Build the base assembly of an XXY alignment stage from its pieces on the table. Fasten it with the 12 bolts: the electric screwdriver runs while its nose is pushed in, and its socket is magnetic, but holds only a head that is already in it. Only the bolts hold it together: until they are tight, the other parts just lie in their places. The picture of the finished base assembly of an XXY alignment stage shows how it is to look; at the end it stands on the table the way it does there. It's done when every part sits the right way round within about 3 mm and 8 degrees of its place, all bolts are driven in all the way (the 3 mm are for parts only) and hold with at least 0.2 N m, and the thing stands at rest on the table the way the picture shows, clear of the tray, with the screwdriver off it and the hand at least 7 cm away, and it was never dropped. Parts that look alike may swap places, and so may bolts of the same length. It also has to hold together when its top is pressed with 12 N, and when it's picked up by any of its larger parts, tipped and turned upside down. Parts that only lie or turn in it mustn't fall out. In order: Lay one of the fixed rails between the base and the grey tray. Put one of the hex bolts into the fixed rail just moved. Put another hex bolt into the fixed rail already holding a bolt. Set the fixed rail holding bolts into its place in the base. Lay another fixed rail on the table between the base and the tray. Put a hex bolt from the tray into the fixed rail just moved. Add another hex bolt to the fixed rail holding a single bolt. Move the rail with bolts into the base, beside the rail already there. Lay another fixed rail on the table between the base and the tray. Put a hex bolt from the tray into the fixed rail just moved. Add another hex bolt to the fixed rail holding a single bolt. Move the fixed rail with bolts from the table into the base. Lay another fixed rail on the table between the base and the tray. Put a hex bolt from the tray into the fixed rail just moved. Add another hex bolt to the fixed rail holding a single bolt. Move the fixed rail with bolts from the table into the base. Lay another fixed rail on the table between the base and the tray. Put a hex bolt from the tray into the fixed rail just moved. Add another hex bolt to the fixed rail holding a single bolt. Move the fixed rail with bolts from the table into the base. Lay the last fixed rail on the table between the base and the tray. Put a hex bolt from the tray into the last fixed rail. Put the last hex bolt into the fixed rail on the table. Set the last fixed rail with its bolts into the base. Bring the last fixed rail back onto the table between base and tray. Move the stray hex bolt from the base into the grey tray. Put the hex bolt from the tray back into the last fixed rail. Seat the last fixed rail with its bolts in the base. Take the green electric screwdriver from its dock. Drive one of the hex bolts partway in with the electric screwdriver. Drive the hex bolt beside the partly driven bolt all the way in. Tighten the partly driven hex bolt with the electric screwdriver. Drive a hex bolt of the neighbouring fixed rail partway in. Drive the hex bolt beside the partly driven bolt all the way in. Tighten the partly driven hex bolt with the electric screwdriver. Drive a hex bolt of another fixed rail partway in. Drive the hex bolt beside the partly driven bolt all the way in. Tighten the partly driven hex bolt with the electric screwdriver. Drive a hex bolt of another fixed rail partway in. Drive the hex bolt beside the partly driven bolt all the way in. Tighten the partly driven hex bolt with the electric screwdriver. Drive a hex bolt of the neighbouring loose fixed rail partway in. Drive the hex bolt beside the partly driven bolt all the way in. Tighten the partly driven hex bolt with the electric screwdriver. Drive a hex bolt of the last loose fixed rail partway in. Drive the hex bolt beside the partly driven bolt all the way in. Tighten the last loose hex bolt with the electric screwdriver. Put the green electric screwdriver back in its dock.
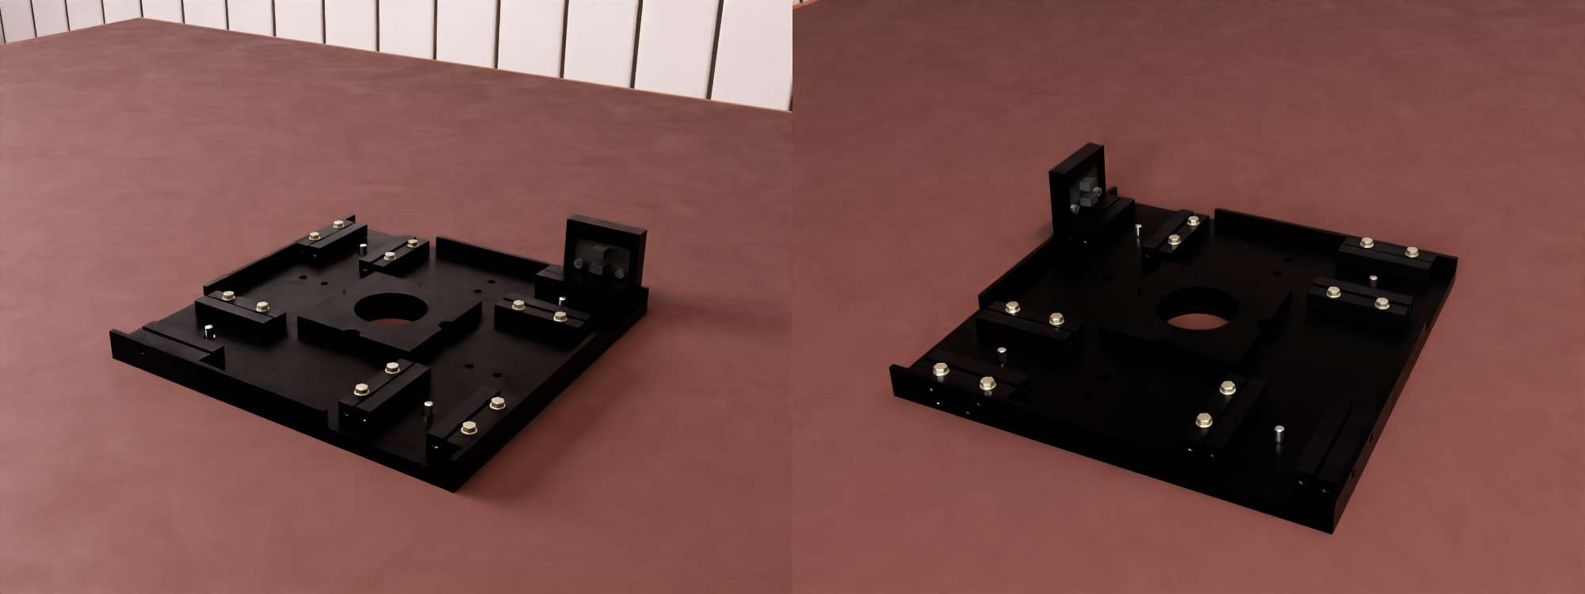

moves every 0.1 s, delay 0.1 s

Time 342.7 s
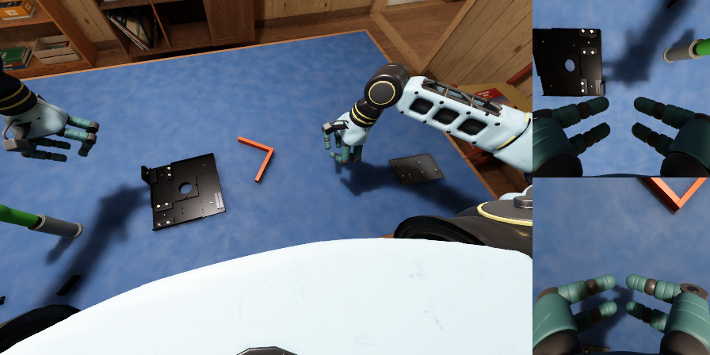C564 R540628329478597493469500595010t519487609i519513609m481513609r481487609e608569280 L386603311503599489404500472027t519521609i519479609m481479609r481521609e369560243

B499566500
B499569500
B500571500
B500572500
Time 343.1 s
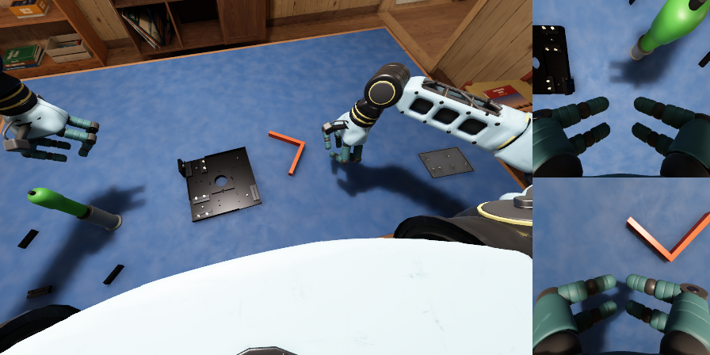C564 R540624331478597493470500595010t519487609i519513609m481513609r481487609e612564283 L386599314503599489404500472027t519521609i519479609m481479609r481521609e373555247

B499573500
B499573499
B500572499
B500570500
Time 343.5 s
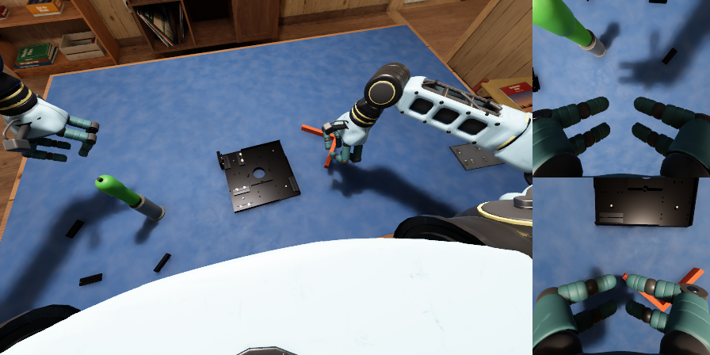C564 R540625328478597493469500595010t519487609i519513609m481513609r481487609e609565280 L386600309503599489404500471027t519521609i519479609m481479609r481521609e370557241

B499569500
B499566500
B500562500
B500558500
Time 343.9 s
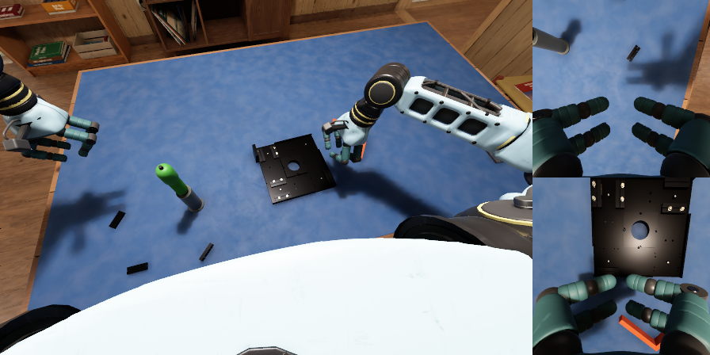C564 R540623329478597493470500595010t519487609i519513609m481513609r481487609e609564280 L386598312503599489404500472027t519521609i519479609m481479609r481521609e370555244

B500554500
B500550500
B500544500
B499538499
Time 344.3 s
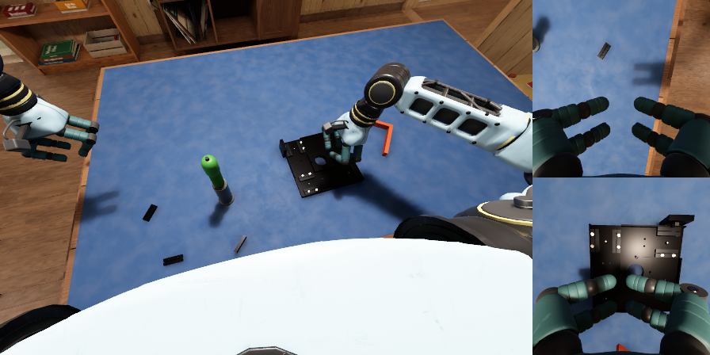C564 R542625329478597493469500595010t519487609i519513609m481513609r481487609e611565280 L388600311503599489404500472027t519521609i519479609m481479609r481521609e372556243

B499531499
B500525500
B500519500
B500512500
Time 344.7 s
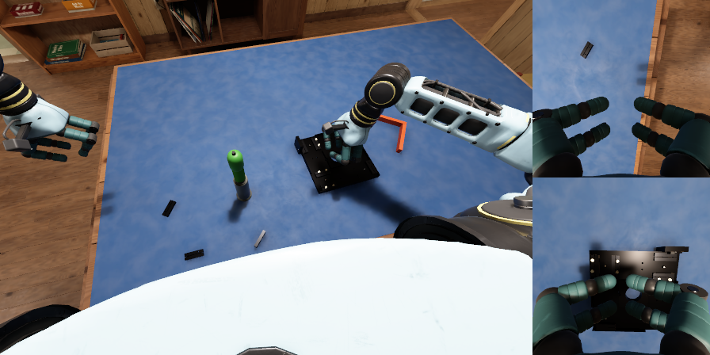C564 R548625332478597493471500596010t519487609i519513609m481513609r481487609e616566282 L394600316503599489404500473027t519521609i519479609m481479609r481521609e377557248

hold
hold
hold
hold
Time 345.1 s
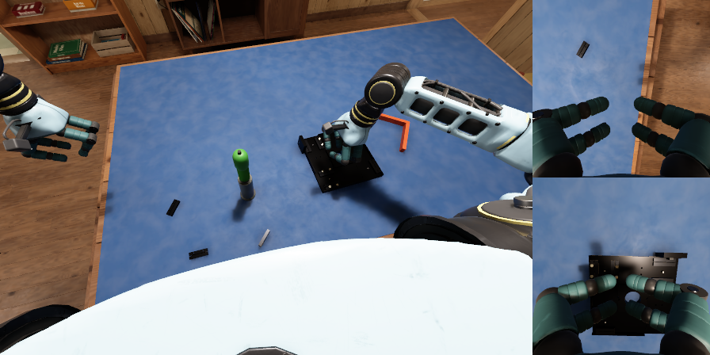C564 R547626333478597493470500595010t519487609i519513609m481513609r481487609e615566284 L393600315503599489404500472027t519521609i519479609m481479609r481521609e376557248

hold
hold
hold
hold
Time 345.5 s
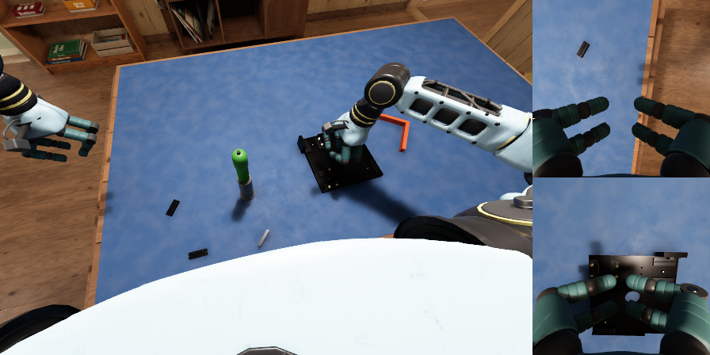C564 R546625333478597493470500595010t519487609i519513609m481513609r481487609e614566284 L392601315503599489404500472027t519521609i519479609m481479609r481521609e375557247

hold
hold
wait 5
L503500498
L507502496500501500500
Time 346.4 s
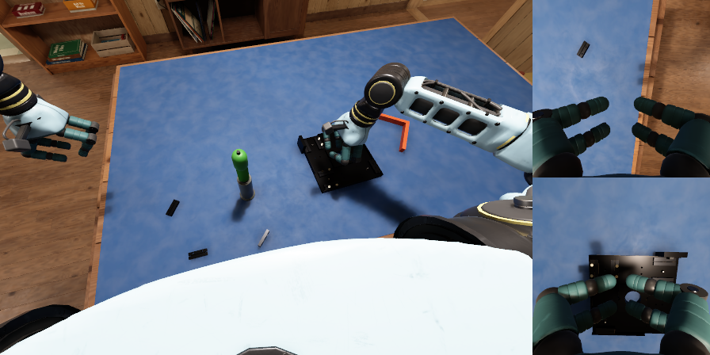C564 R546625333478597493470500595010t519487609i519513609m481513609r481487609e614566284 L392600315503599489404500472027t519521609i519479609m481479609r481521609e375557247

L515505491500503500500
L526508486500505500500
L537512481500507500500
L546516475500509500500
